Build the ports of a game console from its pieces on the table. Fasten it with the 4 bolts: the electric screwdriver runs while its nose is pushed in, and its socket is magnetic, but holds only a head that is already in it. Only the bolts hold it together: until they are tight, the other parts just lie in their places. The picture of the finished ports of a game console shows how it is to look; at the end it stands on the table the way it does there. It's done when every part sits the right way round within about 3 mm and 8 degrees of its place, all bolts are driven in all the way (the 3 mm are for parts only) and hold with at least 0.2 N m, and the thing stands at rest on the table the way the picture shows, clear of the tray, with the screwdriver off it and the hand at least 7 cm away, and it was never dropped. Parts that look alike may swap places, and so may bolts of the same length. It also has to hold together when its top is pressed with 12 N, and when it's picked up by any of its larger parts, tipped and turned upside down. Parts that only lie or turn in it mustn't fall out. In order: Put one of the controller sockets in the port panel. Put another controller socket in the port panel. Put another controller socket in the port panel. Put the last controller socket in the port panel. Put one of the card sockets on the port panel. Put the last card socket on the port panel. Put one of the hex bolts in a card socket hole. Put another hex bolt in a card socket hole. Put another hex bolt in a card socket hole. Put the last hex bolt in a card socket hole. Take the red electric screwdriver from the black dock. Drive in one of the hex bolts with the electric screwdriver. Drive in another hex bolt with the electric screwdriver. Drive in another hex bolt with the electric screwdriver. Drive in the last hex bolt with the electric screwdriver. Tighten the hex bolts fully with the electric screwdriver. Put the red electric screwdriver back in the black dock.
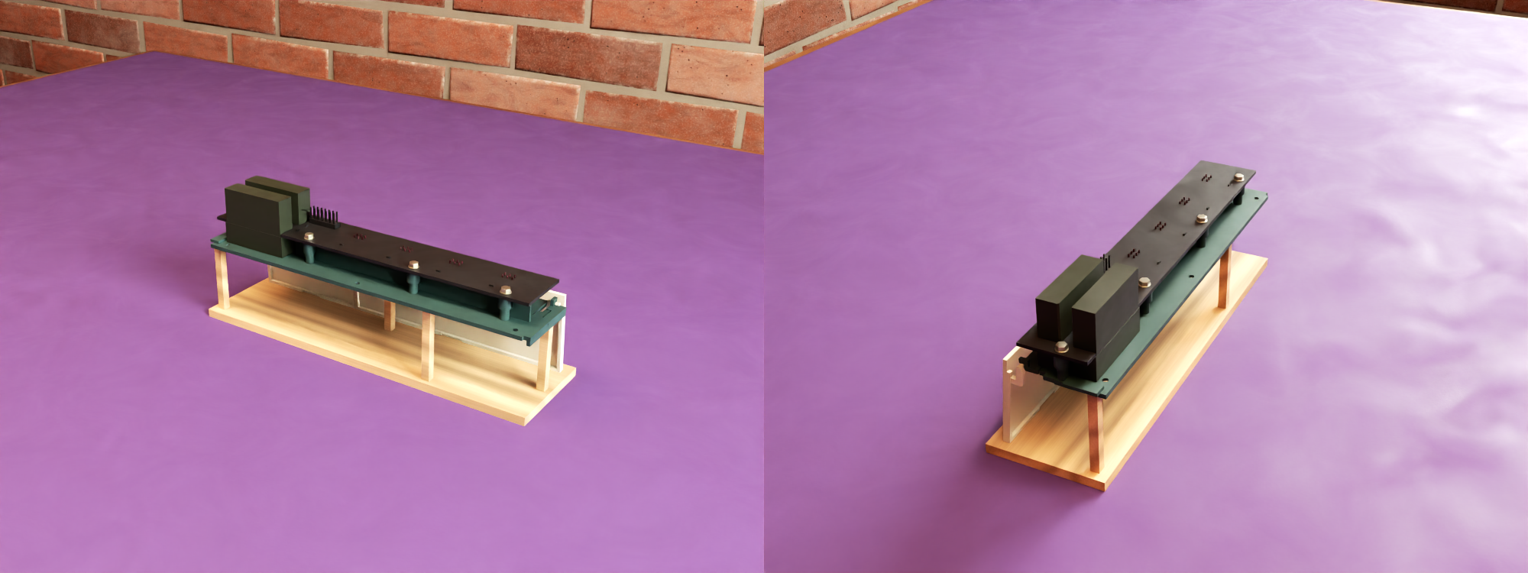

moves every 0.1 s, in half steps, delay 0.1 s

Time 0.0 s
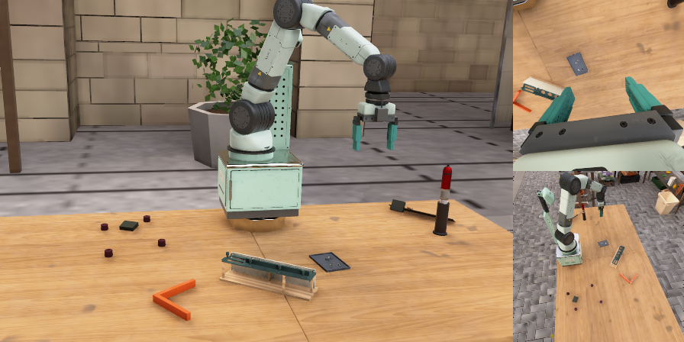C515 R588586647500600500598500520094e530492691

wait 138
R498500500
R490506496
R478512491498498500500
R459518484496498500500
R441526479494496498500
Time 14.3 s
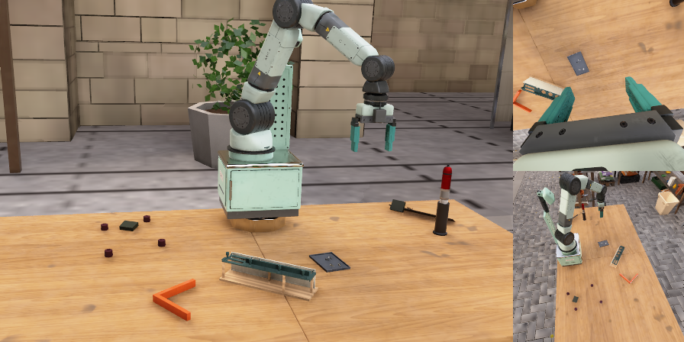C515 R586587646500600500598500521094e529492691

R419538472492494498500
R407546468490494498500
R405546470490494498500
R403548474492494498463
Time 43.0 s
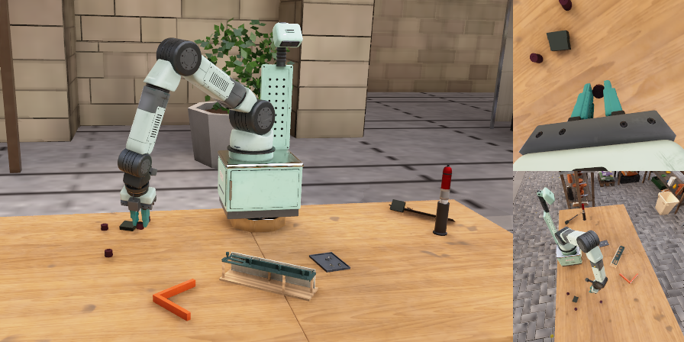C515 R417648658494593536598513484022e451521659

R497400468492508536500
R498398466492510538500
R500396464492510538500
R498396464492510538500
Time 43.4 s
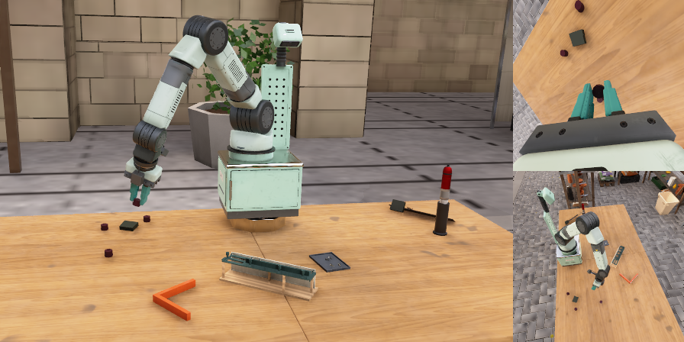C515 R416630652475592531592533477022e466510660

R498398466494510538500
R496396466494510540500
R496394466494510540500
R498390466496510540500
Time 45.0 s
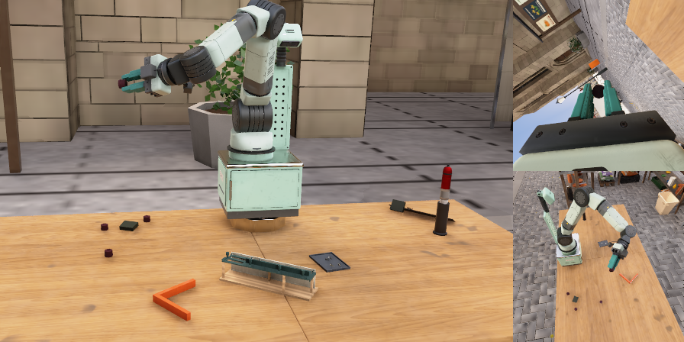C515 R415537625412522543502591458022e508498666

R510390464506512540500
R508390464506512540500
R508384466508510540500
R505386470508510538500
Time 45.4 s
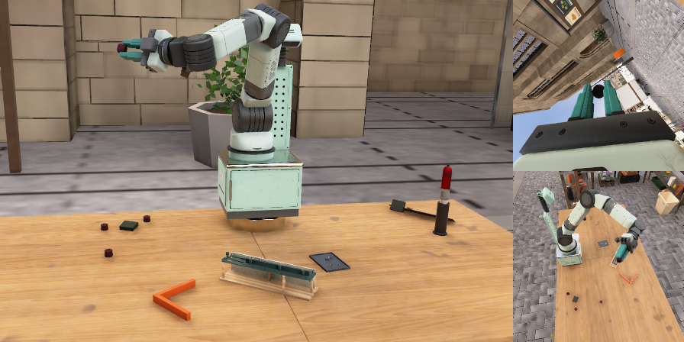C515 R417513618413496550474588461022e510504658

R505386470508510538500
R503394472508510536500
R503408474509508532500
R503430480509508526500
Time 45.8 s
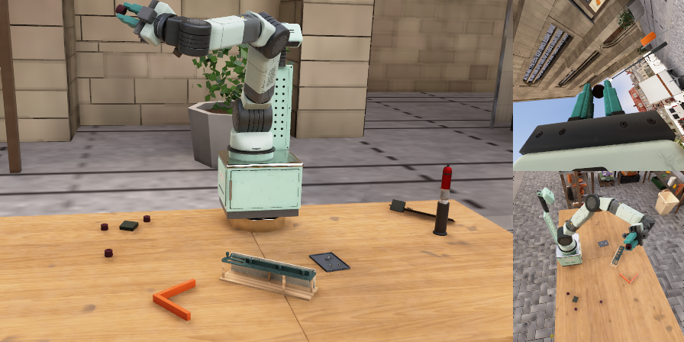C515 R419492613421473555450580467022e508510650

R503452486507506518500
R500476492
R500490496502500504500
hold
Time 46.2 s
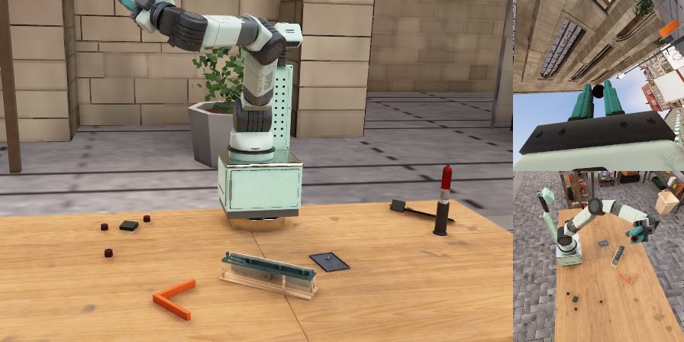C515 R419485611425465556443577471022e506513648

hold
hold
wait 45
R502506500500500498500
R508516498498500494500
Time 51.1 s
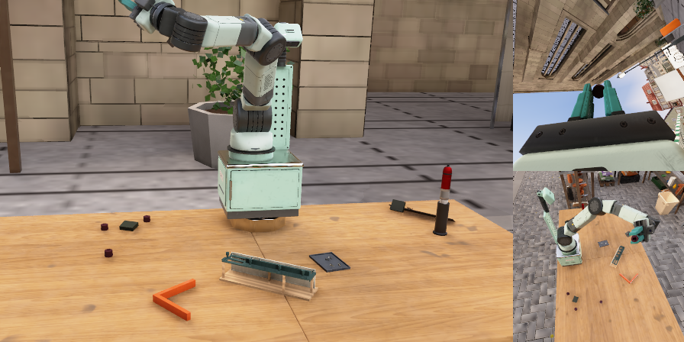C515 R419485611425464555442577471022e506513648

R518536497497500486500
R528556495495498478500
R536574496493496472500
R546592494492496466500
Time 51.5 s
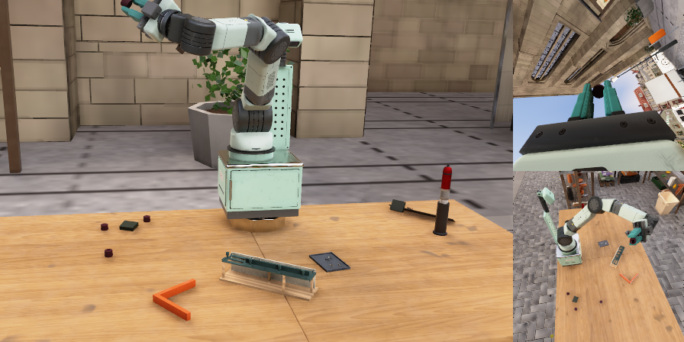C515 R423493610421474555452582469022e509512649

R552604492492496462500
R550606494492496460500
R548606494492496460500
R552610492492496460500
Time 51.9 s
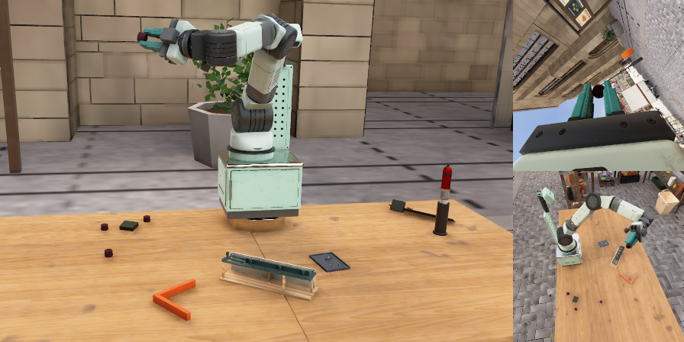C515 R434515609415499553476590463022e514509652

R554608492492496460500
R560610491492496460500
R560606493492496460500
R558610493494496460500
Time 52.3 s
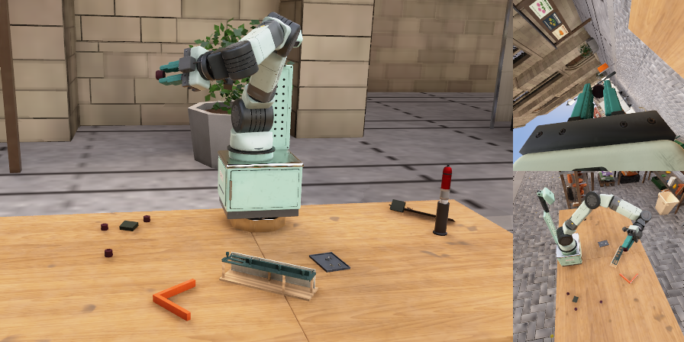C515 R447540607418529549506590457022e518508655

R552606492494496460500
R552606492494496460500
R554602492494496460500
R558600493494496460500
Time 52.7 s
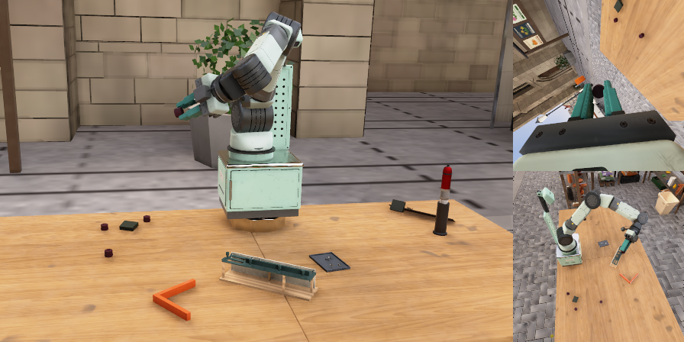C515 R458562606428553545532583454022e518508655

R562602491496496458500
R562600491496496460500
R560598491496496460500
R558594495496496460500
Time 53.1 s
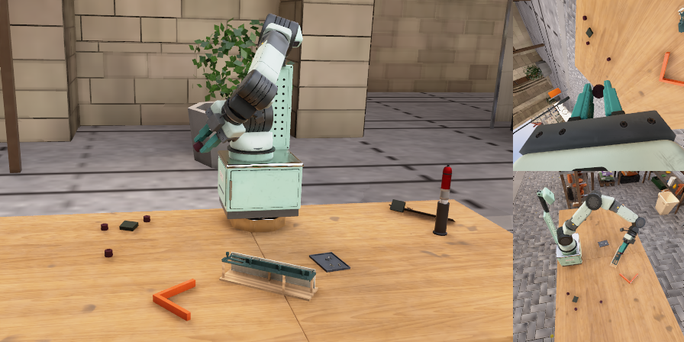C515 R470580604442570542552571453022e517508654

R560596497496496458500
R564598497496496460500
R562598497498496460500
R560600497498494460500
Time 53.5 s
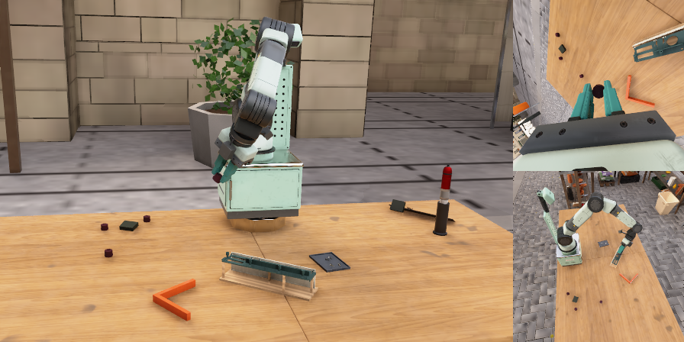C515 R482600603464585539572552454022e514510651

R556598495496496460500
R558602493498496458500
R558600491498496458500
R558600491498494460500
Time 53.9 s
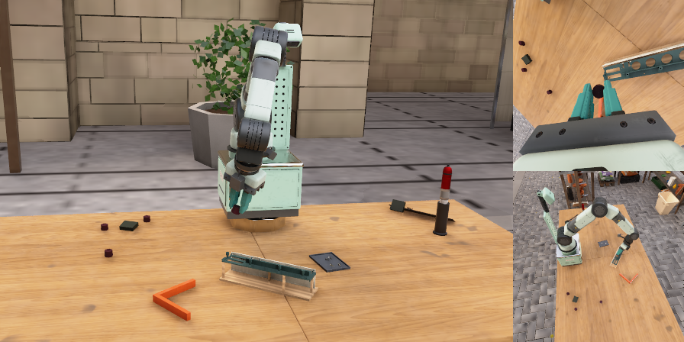C515 R494621602488592537585529456022e510516645

R556592491498496462500
R552582492500496466500e460550464
R544560494499498474500
R534540498499498482500
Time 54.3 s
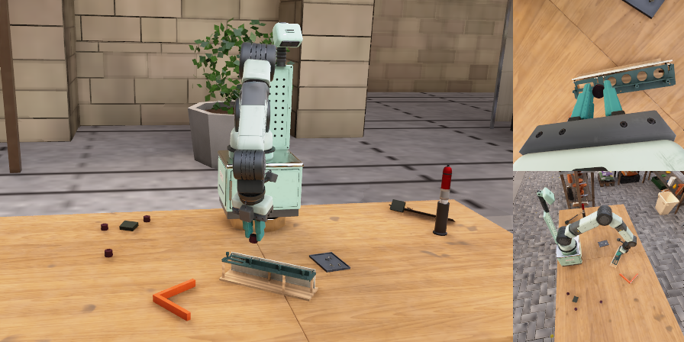C515 R506639600510593536591506459022e503526637

R520522497499498488500
R508510498
R502502500
hold
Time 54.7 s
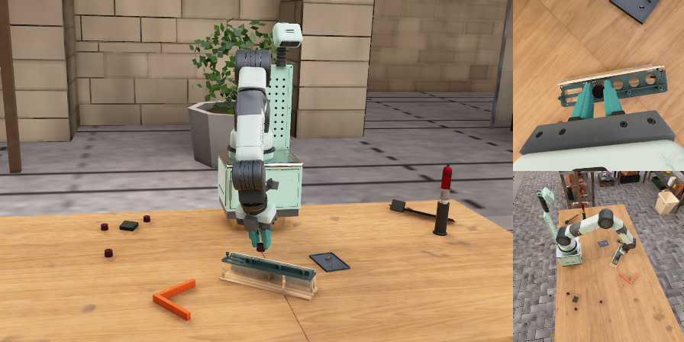C515 R509643600517592536591499459022e500530635

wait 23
R500502500
R502508500
R506516500
R508526500
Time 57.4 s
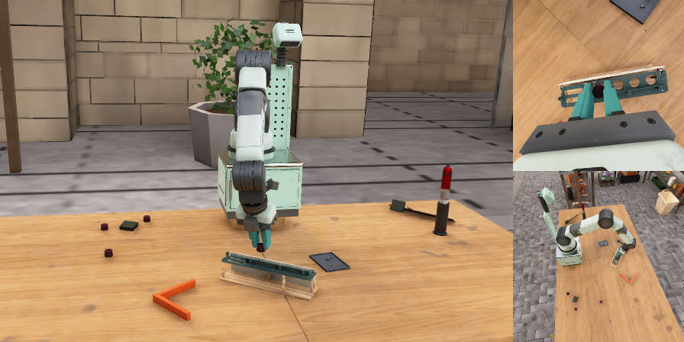C515 R509644600516592536591500459022e500530635

R506532500
R504528498
R502522496
R500516496
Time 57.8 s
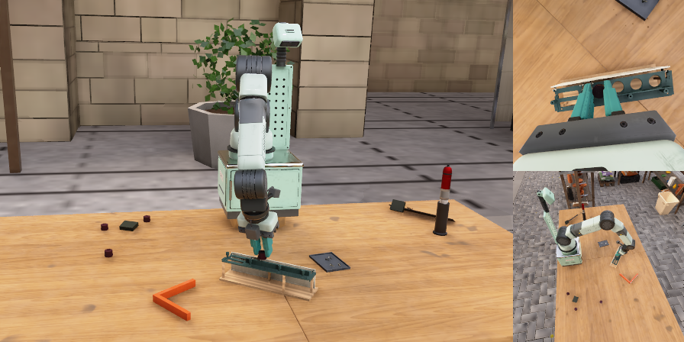C515 R511649600516592536591500459022e501534632

R500512498
R500508500
R500506502
R500504500
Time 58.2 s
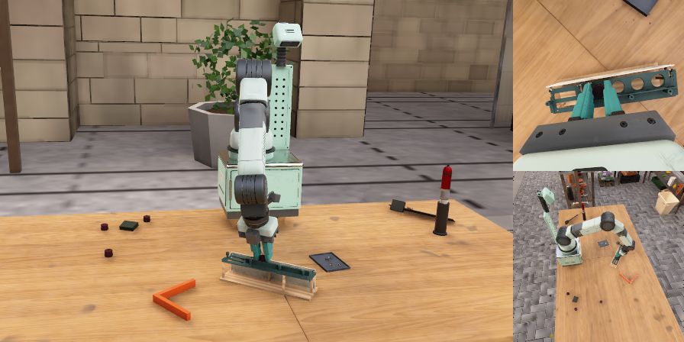C515 R511652599516592536591500459022e501536631

hold
R500500500
R498500502
hold
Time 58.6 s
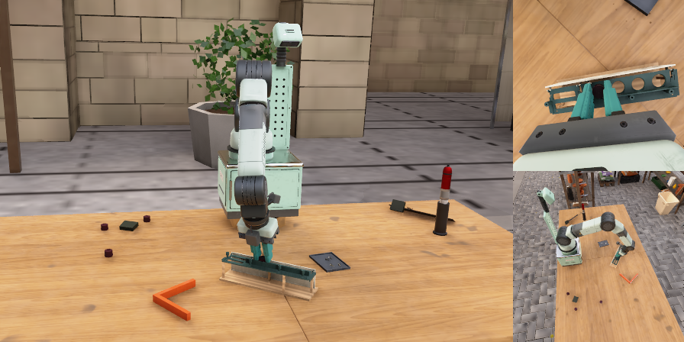C515 R511653599516592536591500459022e501537631

R498502500
R500502498
hold
R502502500
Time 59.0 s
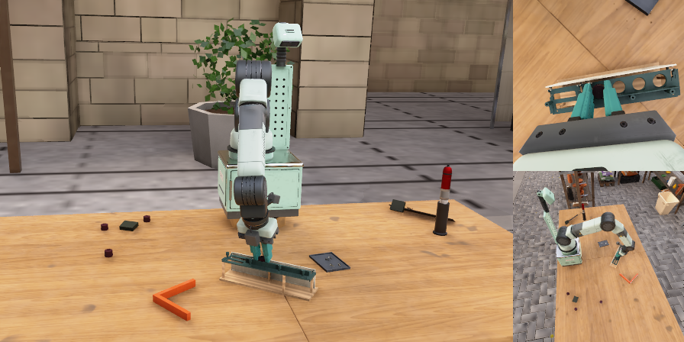C515 R511653599516592536591500459022e500537631

R502504502
hold
R500504500
hold
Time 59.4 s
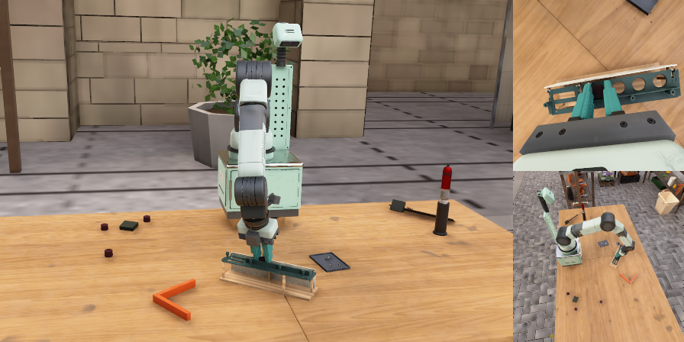C515 R511653600516592536591499459022e501537631

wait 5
R500500500500500500514
R500500500500500500506
hold
hold
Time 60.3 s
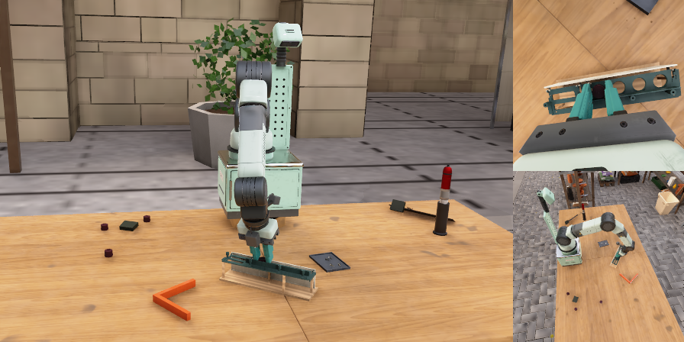C515 R511653599516592536591499459033e501537631

hold
hold
hold
R500496500
R500494500
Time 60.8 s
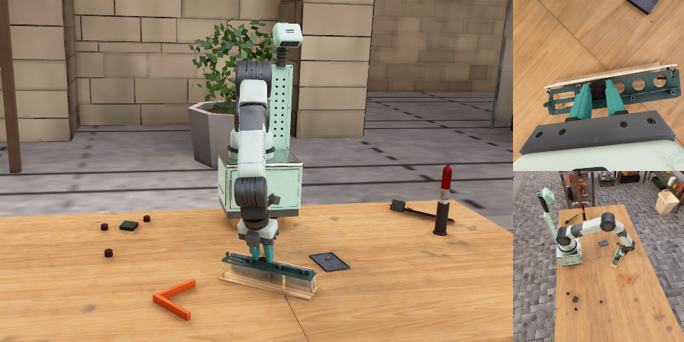C515 R511653599516592536591500459028e501537631

R500486498
R500478498
R502470498
R502470500
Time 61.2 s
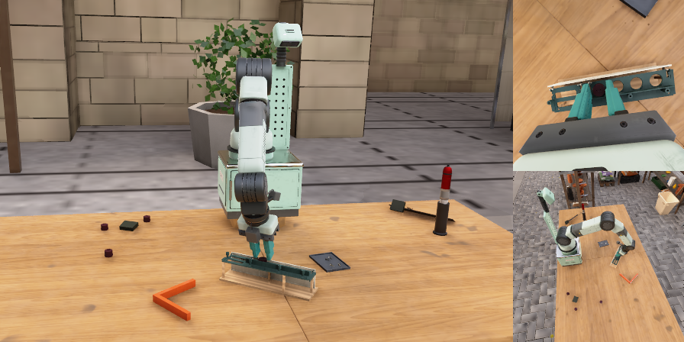C515 R511649599516592536591500459028e501534632

R502472500
R502478502
R500486500
R500494500
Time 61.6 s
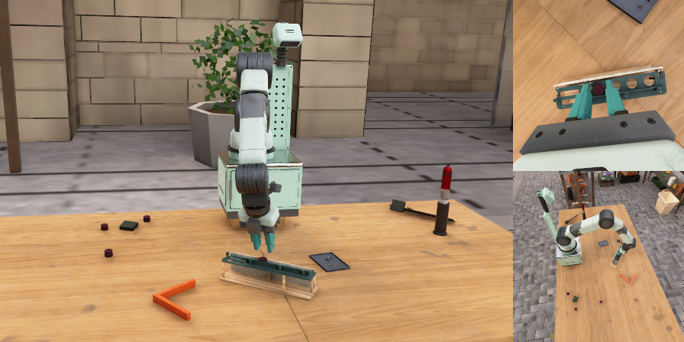C515 R511644599516592536591499459028e501531634

hold
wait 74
R498500500
R488498501498498502500
R474498503494496502500
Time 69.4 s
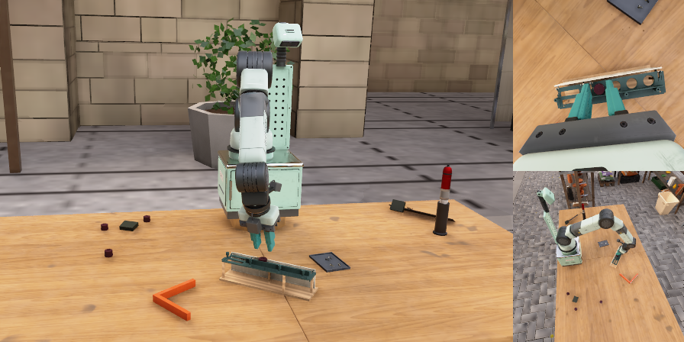C515 R511644599516592536591499459028e501531634

R450498506490494504500
R427498511486490505506
R405500512482486507500
R397502513478484507516
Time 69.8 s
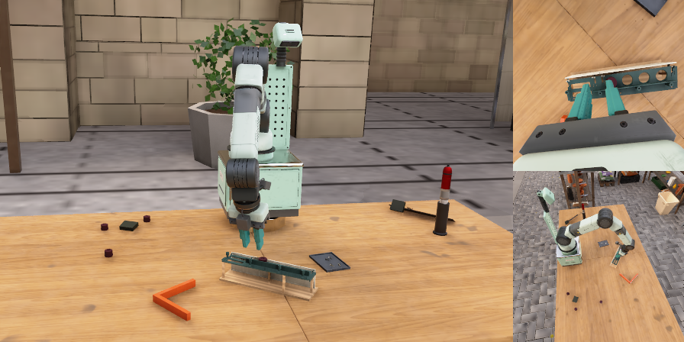C515 R499644601512595529594499465028e496525638

R389504513476484509500
R389506515476484507500
R389506517478484507500
R393506517478484507500
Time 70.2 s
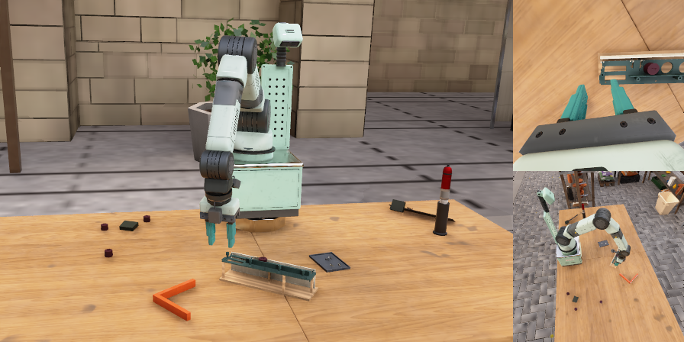C515 R477645604504599513597499476044e484520643

R399508517476486505500
R401512517476486505500
R401514519476484503500
R403516522478484503500
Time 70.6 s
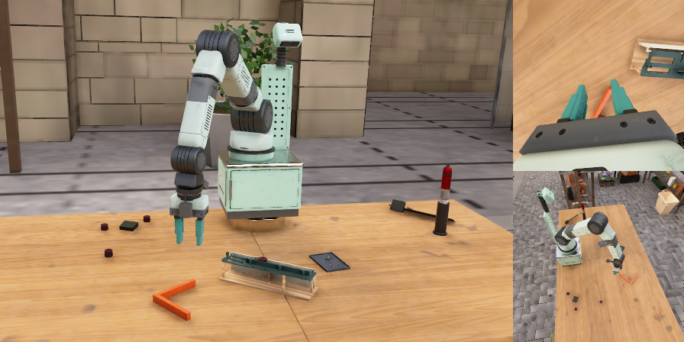C515 R458647607500600499599499485044e474518648

R399516529478484503500
R400518533476484501500
R402520538476486501500
R402522542476486501500
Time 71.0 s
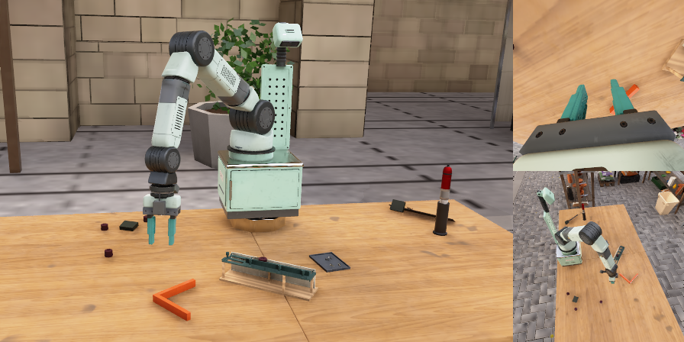C515 R438650613500599483600500497044e453520658

R408524542476484499500
R408524542476484499500
R410526544476486497500
R414528544476486497500
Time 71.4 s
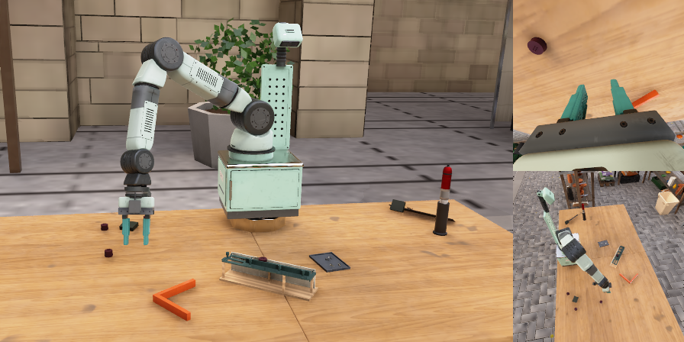C515 R419655621503594467600500508044e429528679

R422526542480488497500
R432524539482490497500
R451518528486492497500
R467514521492494500500
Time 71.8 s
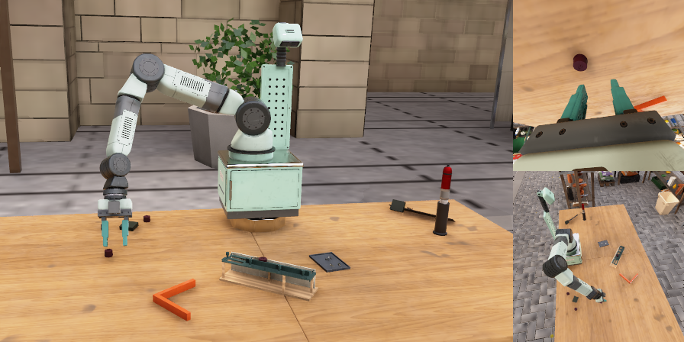C515 R401661631509588453598500518044e413547708

R486506507
R496502502498500500500
hold
hold
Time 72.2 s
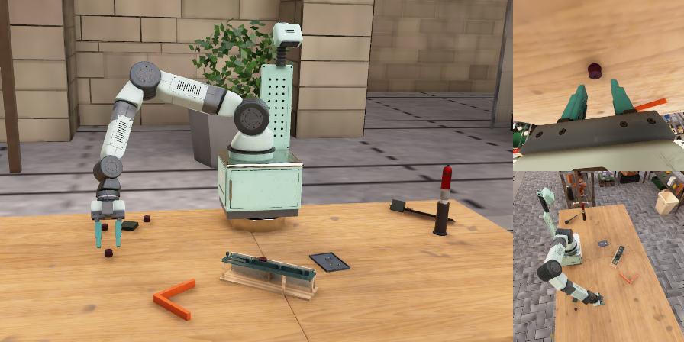C515 R398662632510587451598500520044e412549711

R500500500
hold
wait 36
R500502500504498500500
R500502500510496502503
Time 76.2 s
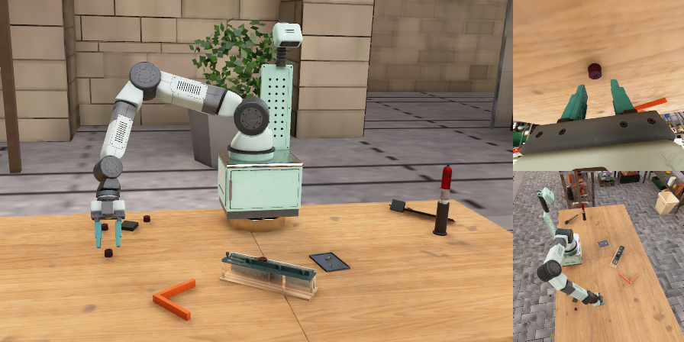C515 R398662632510587451598500520044e412550711

R500502502516492505500
R500502504522488507496
R500502506528484507500
R500500506534482510500
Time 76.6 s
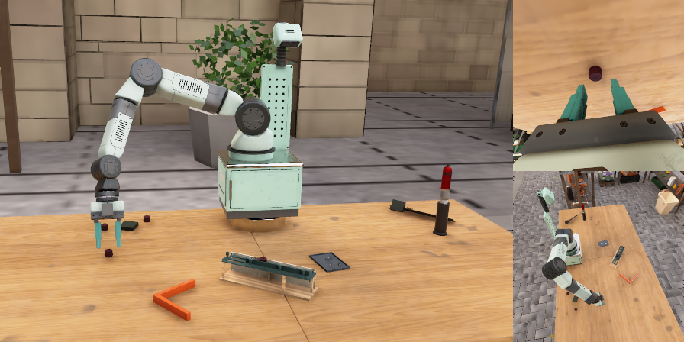C515 R398662633510592463596501527040e414546703

R500500508536484512500
R498500506533482514500
R496500508533482514500
R498500508533482516500
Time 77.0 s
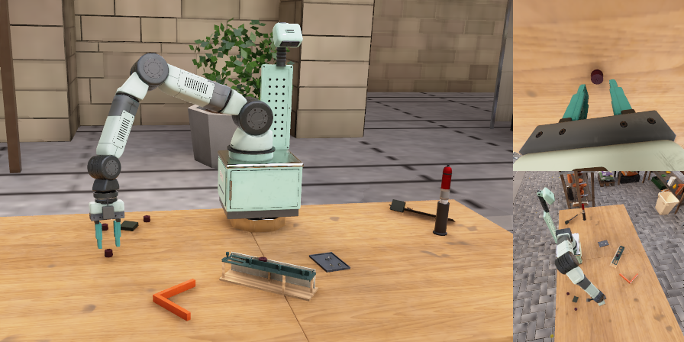C515 R398663635505599486592500539040e420540686

R498496508533482518500
R498496508533482518500
R496498508533482518500
R496498506531482519500
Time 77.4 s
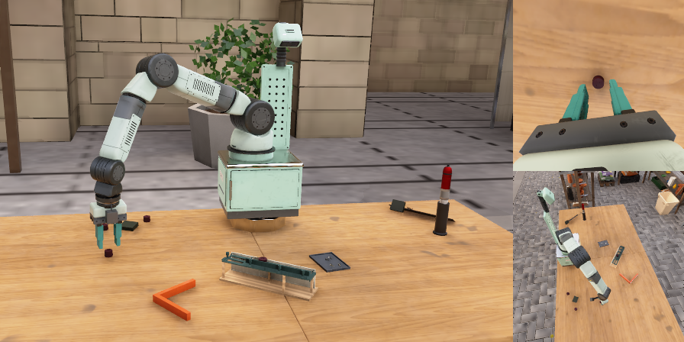C515 R397662636494599510587500550040e429538670

R498500506529484519500
R498502506525486517500
R498510506519488513500
R496516504514490511500
